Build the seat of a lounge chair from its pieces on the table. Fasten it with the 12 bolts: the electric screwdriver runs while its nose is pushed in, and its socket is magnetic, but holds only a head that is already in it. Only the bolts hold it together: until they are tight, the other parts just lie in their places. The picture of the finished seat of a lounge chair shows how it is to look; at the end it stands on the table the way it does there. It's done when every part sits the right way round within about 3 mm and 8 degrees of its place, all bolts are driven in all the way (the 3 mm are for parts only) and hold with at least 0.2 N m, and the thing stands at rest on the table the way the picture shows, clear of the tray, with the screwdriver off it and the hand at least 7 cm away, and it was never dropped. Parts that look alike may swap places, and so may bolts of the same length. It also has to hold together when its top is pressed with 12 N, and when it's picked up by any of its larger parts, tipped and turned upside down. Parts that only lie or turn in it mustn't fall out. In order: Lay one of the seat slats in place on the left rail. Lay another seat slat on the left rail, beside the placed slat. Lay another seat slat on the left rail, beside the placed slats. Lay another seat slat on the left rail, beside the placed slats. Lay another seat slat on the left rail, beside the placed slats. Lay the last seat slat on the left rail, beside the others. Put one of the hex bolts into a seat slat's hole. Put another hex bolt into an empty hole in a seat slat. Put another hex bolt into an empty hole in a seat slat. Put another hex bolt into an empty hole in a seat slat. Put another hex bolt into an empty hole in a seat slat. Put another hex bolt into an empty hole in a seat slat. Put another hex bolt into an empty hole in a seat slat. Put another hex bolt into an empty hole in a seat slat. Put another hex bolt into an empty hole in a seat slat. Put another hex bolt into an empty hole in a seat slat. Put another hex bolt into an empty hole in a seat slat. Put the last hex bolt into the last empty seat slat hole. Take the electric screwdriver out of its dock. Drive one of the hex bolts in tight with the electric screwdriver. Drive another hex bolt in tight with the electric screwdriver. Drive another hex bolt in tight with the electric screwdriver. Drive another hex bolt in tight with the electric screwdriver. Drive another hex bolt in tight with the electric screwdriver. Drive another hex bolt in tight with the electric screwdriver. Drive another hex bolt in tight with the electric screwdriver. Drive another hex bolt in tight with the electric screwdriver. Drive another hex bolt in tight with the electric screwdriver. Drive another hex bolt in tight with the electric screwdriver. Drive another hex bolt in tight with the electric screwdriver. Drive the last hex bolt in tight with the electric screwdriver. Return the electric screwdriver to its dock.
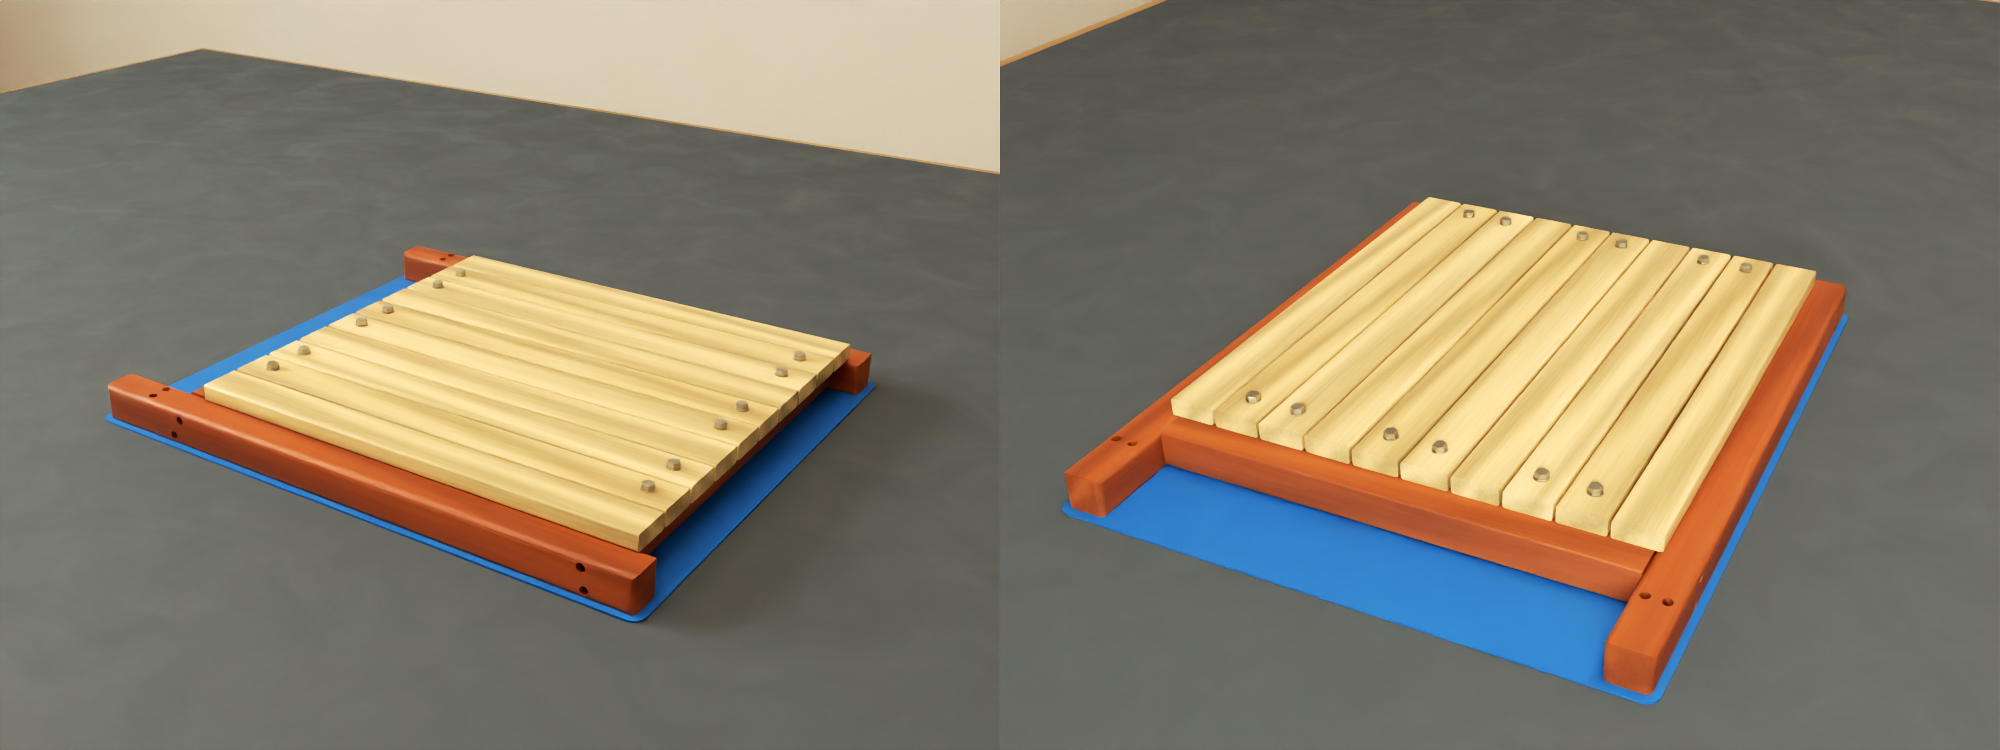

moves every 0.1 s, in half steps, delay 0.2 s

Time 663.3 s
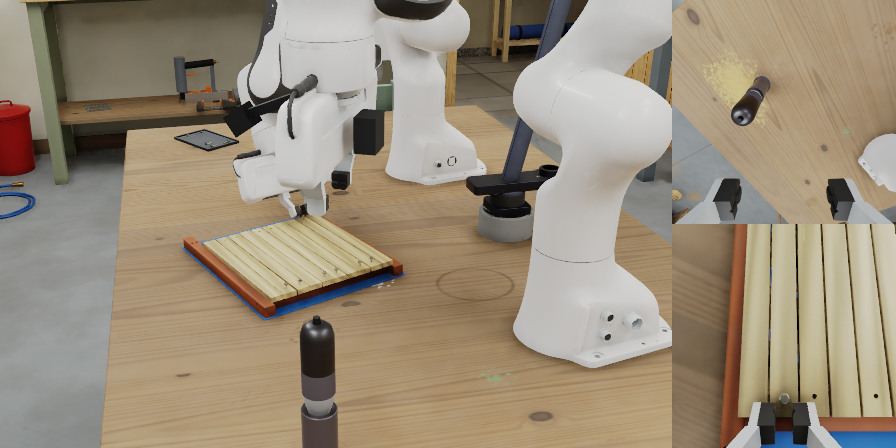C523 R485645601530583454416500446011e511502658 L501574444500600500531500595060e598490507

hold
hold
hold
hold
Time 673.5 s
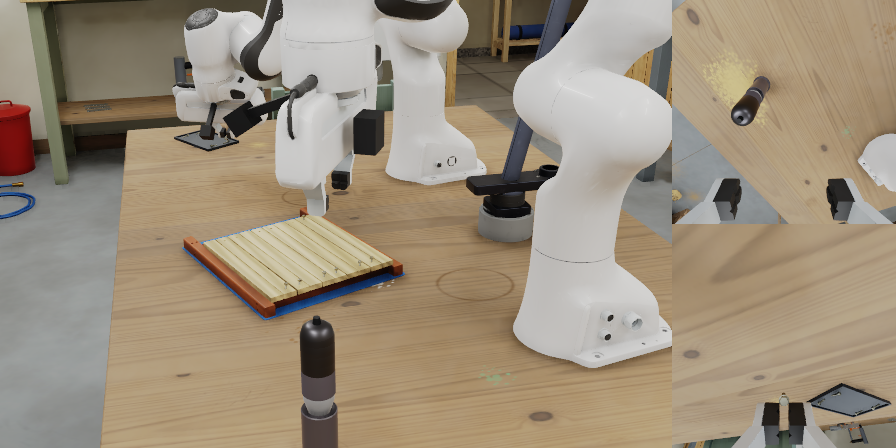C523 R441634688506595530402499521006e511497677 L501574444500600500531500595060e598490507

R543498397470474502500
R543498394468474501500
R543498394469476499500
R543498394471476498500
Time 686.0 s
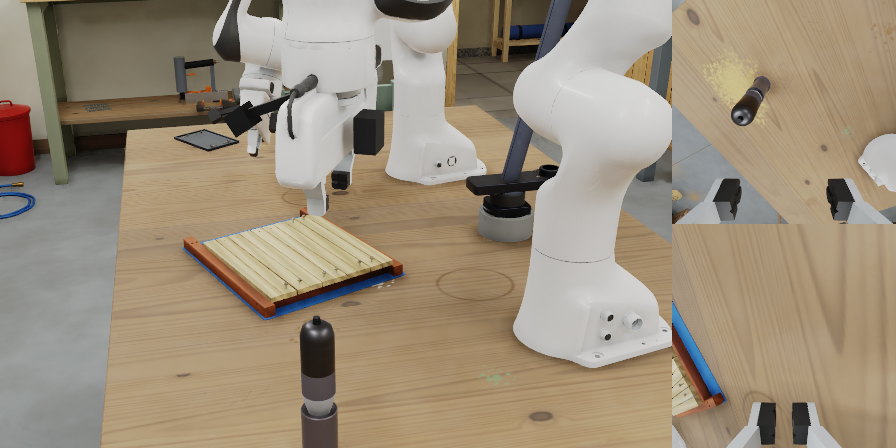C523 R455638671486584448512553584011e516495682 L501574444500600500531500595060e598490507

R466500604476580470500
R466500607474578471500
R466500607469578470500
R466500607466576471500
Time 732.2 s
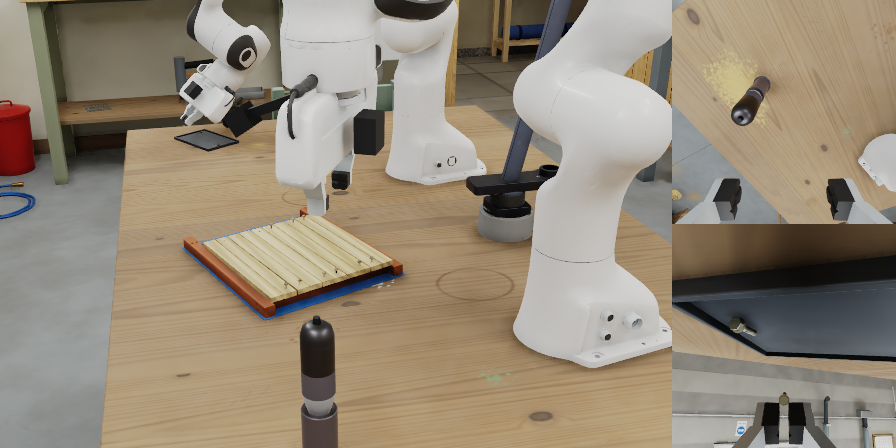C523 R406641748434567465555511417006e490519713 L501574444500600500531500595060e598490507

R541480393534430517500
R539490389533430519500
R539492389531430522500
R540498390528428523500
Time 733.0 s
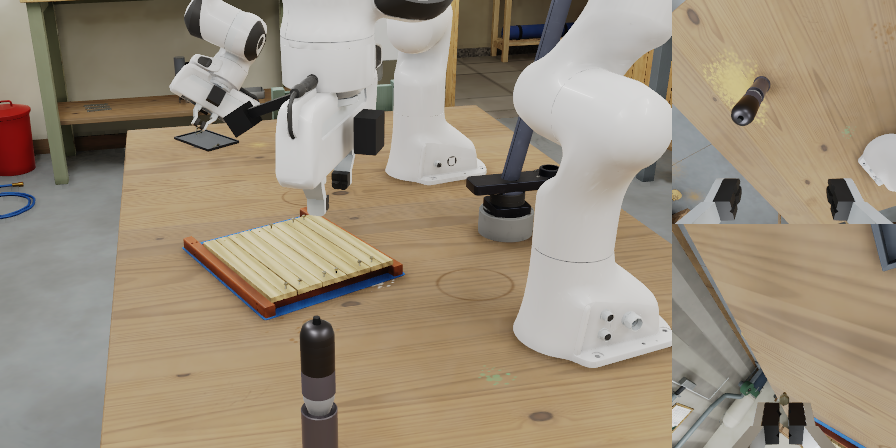C523 R422633705459572444581557512006e502503699 L501574444500600500531500595060e598490507

R543498390521430530500
R545498391518430531500
R543498394518428531500
R540498395515428531500
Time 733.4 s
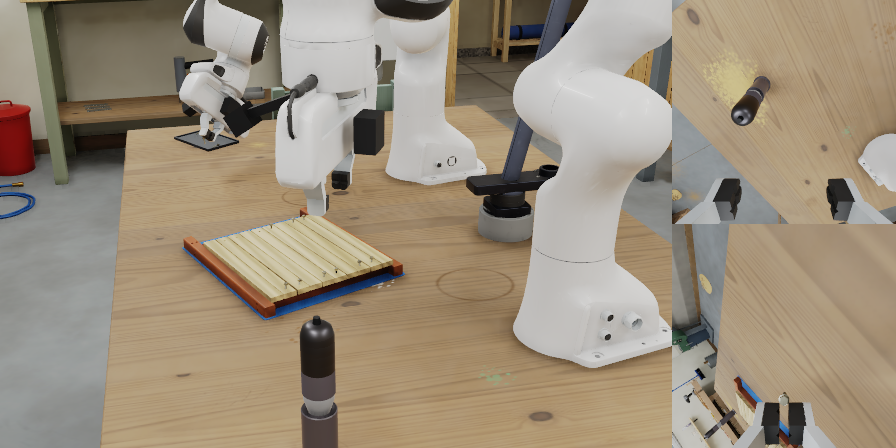C523 R430633682473574438548566558006e506500692 L501574444500600500531500595060e598490507

R538498394513428532500
R541498393510428533500
R540498395509426534500
R539498396509426534500
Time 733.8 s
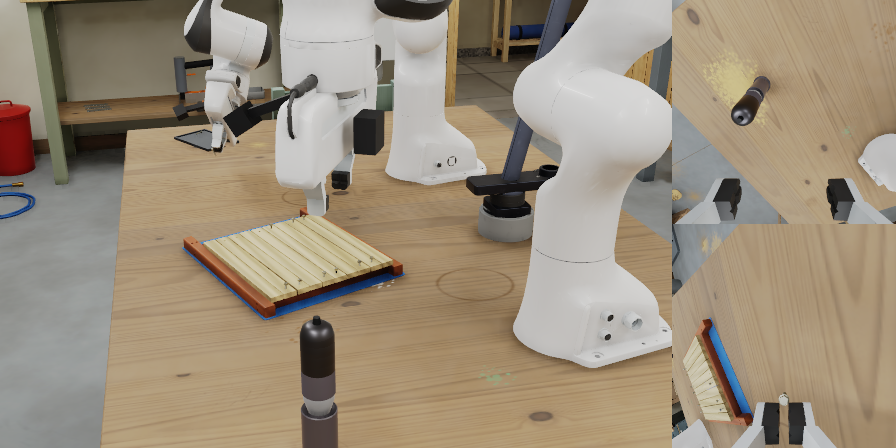C523 R439633660489576436495564577006e509498686 L501574444500600500531500595060e598490507

R537500395504428534500
R538498394503428533500
R538496394501428534500
R538492394500426533500
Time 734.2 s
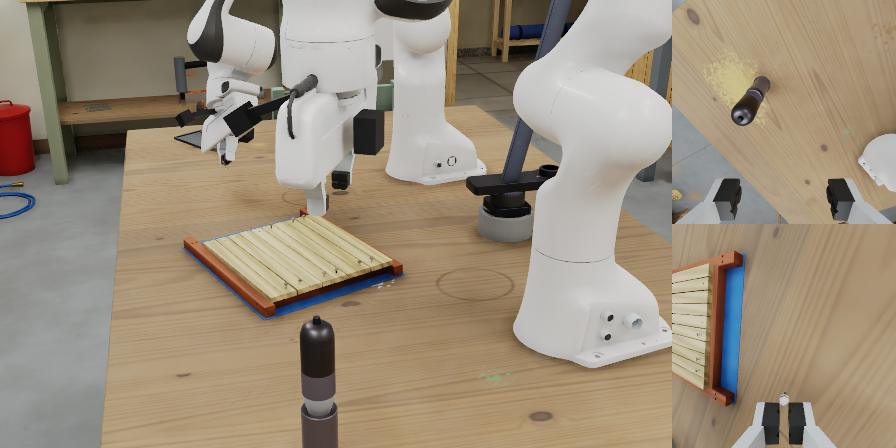C523 R447632638503578438441552562006e511497679 L501574444500600500531500595060e598490507

R539494396497426534500
R538496398495426533500
R537500395495426533500
R537506395494426532500
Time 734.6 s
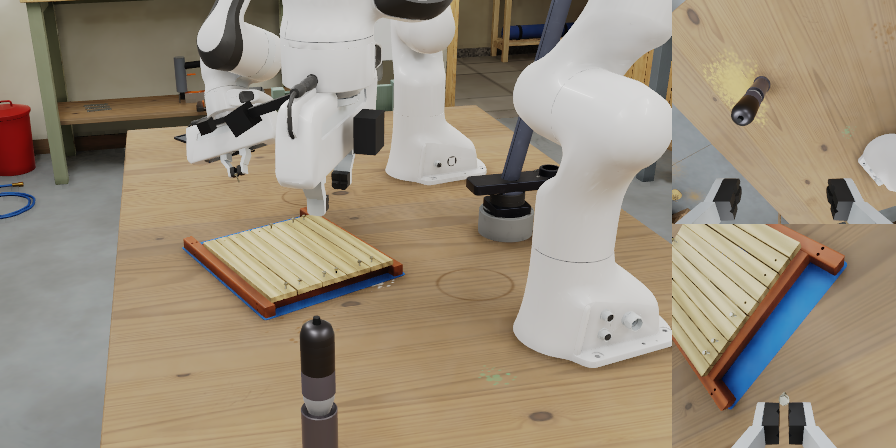C523 R455631616516580443407532519006e511498673 L501574444500600500531500595060e598490507

R534512400491426532500
R532522411489432528500
R527528429490444522500e462530478
R515530462494468513500
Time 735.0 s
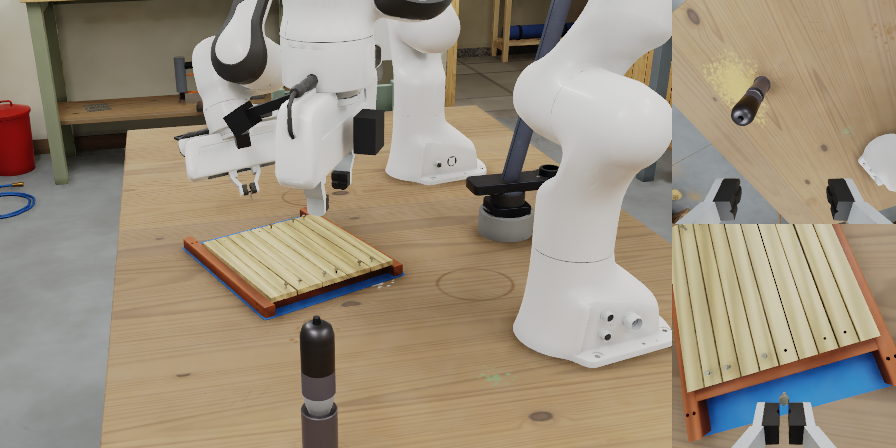C523 R463633595527583450407509465006e508501666 L501574444500600500531500595060e598490507

R502522489497488505500
hold
hold
hold
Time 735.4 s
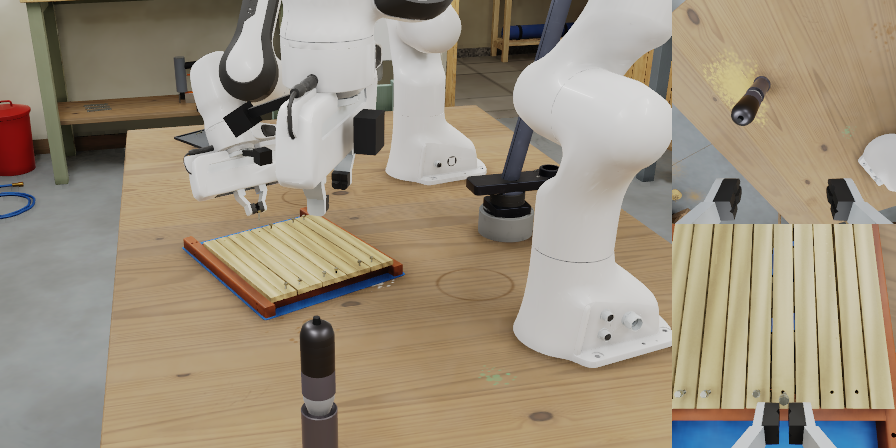C523 R466638588530583453416500445006e501506663 L501574444500600500531500595060e598490507

R501502503502500501500
hold
R500500500
hold
hold
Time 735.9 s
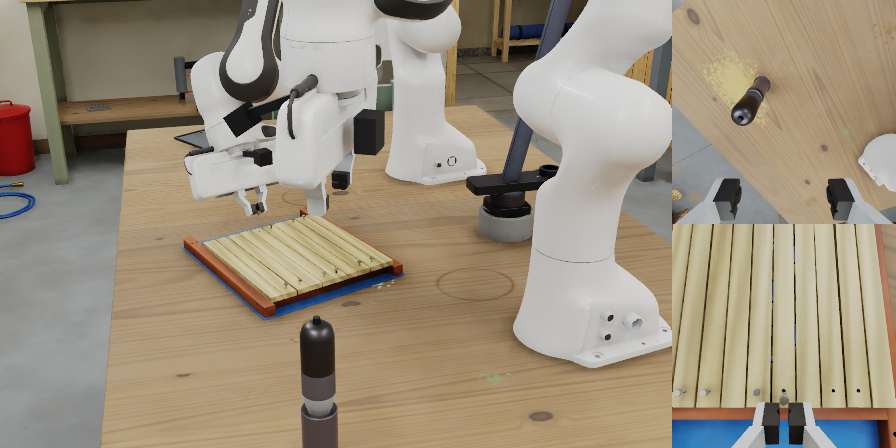C523 R466638588530583454416500446006e501506663 L501574444500600500531500595060e598490507

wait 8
R500502500
R501506503
R501512503
R501518503
R499520502
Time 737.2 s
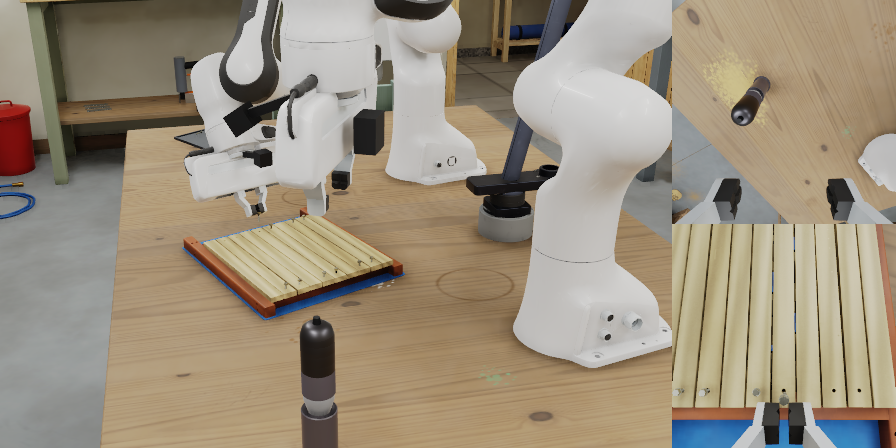C523 R465639589530584454416500446006e501506663 L501574444500600500531500595060e598490507

R499518502
R500512500
R500508500
hold
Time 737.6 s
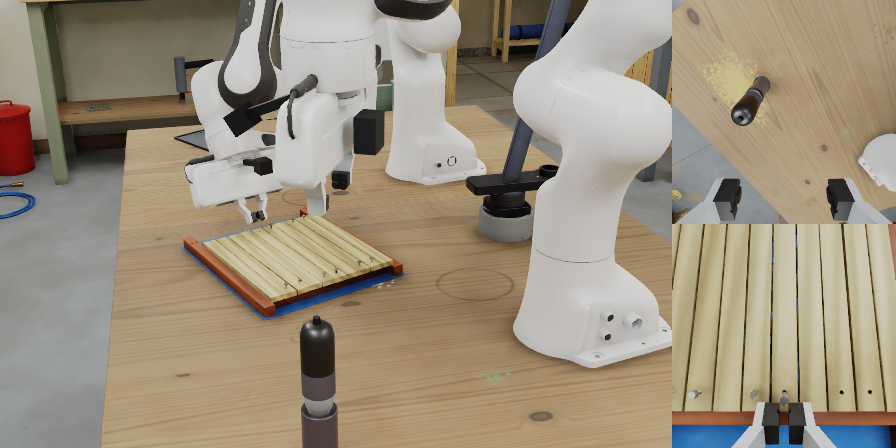C523 R465643589530583454416500446006e498509662 L501574444500600500531500595060e598490507

R500504500
R500504500
R500506500
R500504500
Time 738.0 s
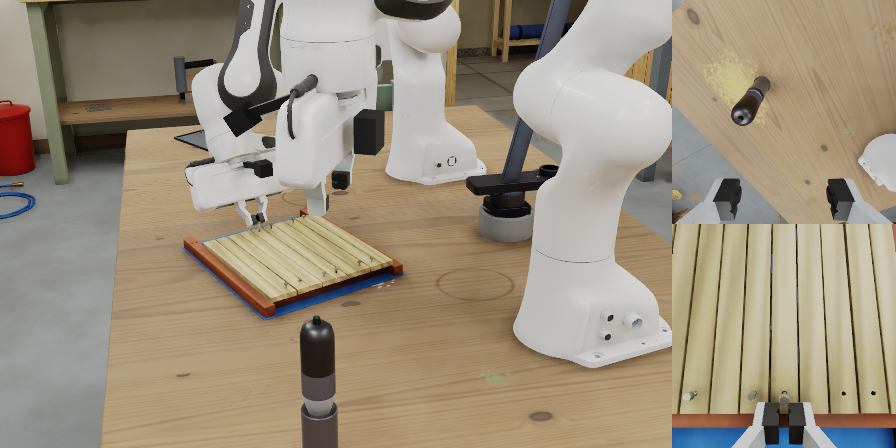C523 R465644589530584454416500446006e497509662 L501574444500600500531500595060e598490507

hold
hold
hold
hold
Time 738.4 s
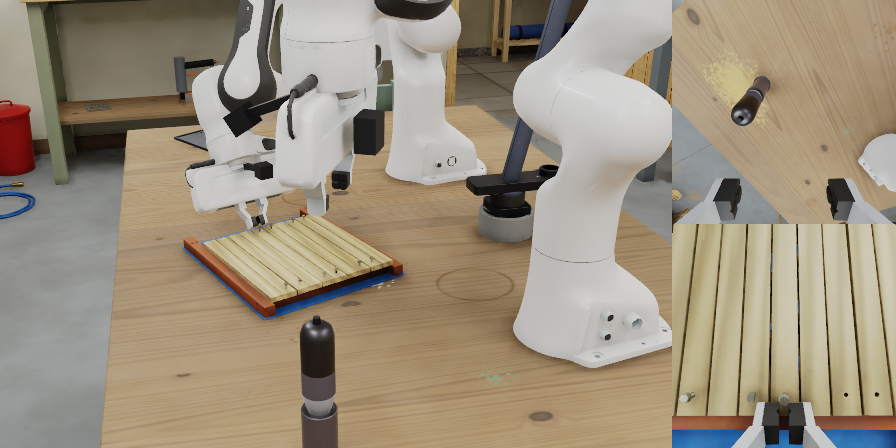C523 R465645589530584454416500446006e496510662 L501574444500600500531500595060e598490507

R500500500500500500515e484506521
R500500500500500500505
hold
L500500500
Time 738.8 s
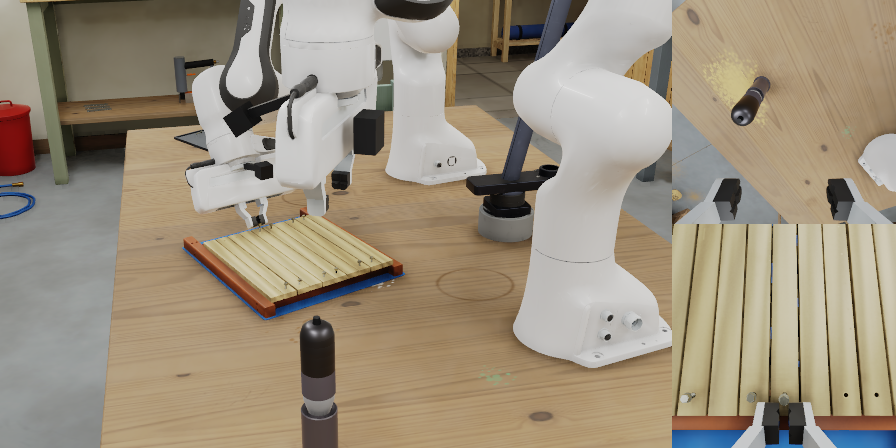C523 R465645589530584454416500446012e495510663 L501574444500600500531500595060e598490507

hold
R500500500
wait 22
R500492500
R499484502500502500500
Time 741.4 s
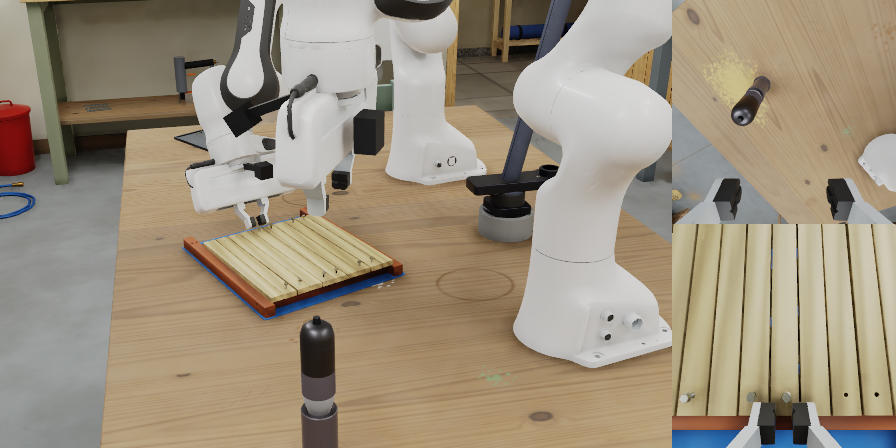C523 R465645589530584454416500446011e494511664 L501574444500600500531500595060e598490507

R495472511504512498500
R491466528508524491500
R481466555512542486500
R475476582515558481500
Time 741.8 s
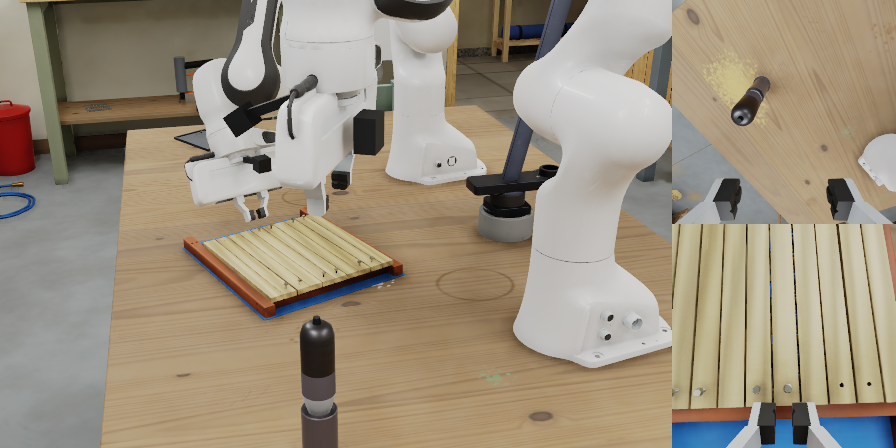C523 R465641590528584454413502451011e497508665 L501574444500600500531500595060e598490507

R469486599516566479500
R466492604514568478500
R464500606513568477500
R467506602511568479500
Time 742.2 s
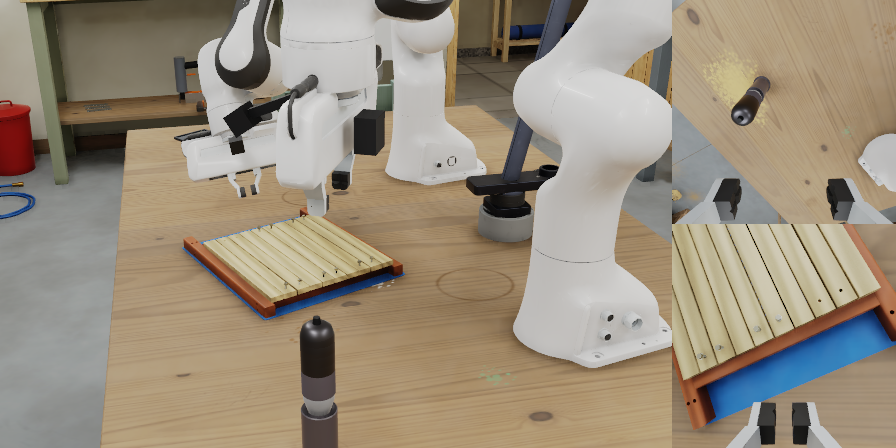C523 R459636607520586452402518491011e505502670 L501574444500600500531500595060e598490507

R469506602510568478500
R471500600507568478500
R469500602505568477500
R469500602503568478500
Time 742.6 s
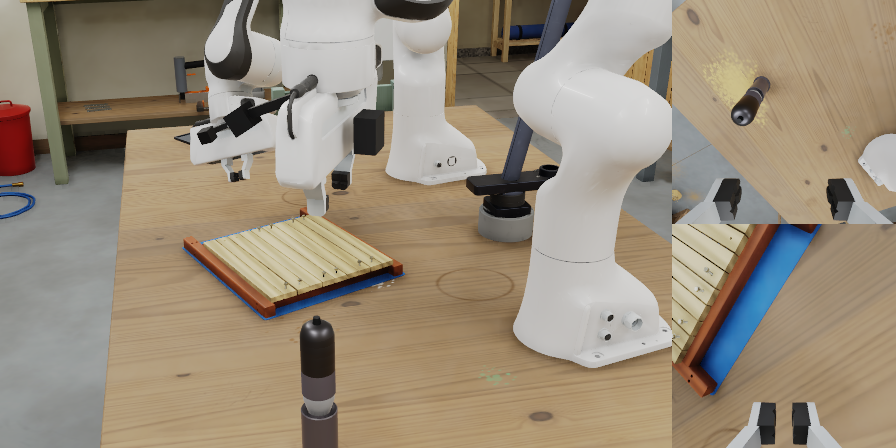C523 R452637629509587451415532541011e508499675 L501574444500600500531500595060e598490507

R467502602501570477500
R464502603498570477500
R464502603496568476500
R466502604494568477500
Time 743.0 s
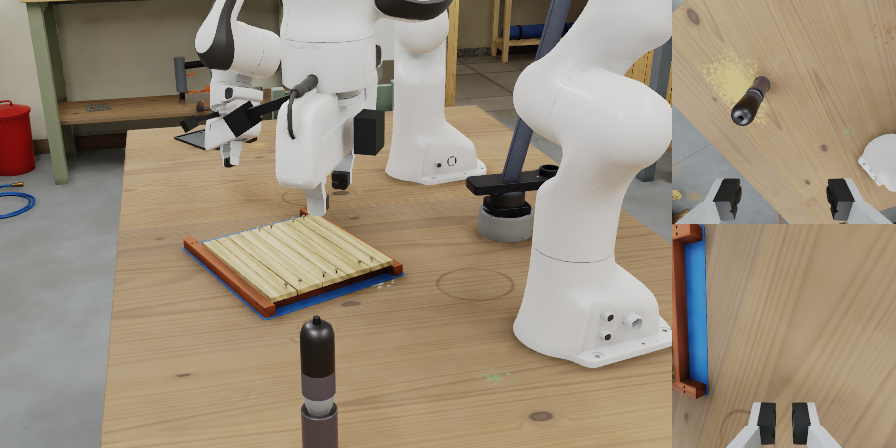C523 R446637650498587450452543576011e510498680 L501574444500600500531500595060e598490507

R466502604492568476500
R467502605489568476500
R467502602488566478500
R468502601486566477500
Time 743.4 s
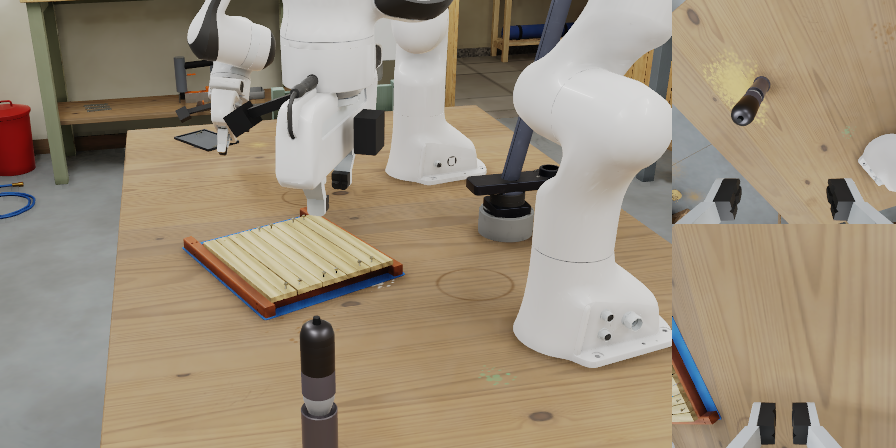C523 R438637672488585449503552585011e508498687 L501574444500600500531500595060e598490507

R468502601485566476500
R470504605482566476500
R470504605479566477500
R472504606478564476500
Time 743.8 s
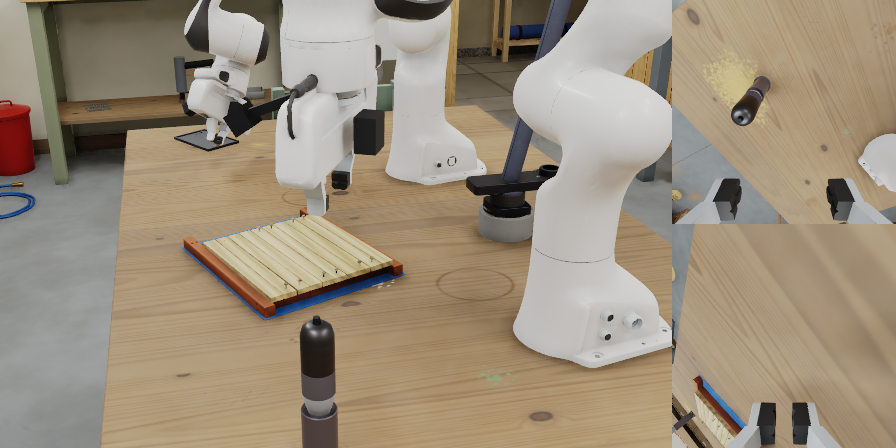C523 R432637693478583448551555566011e505501693 L501574444500600500531500595060e598490507

R472500606476564477500
R474498605475564476500
R473498604472562477500
R472502606470562476500
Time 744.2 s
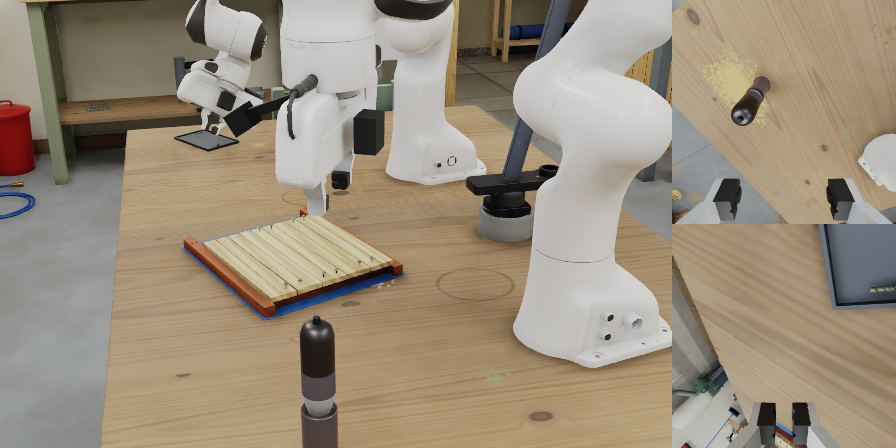C523 R426638715468579447583550525011e501504701 L501574444500600500531500595060e598490507

R468506604468560476500
R466508600468560476500
R466512600465560477500
R467516598464558479500
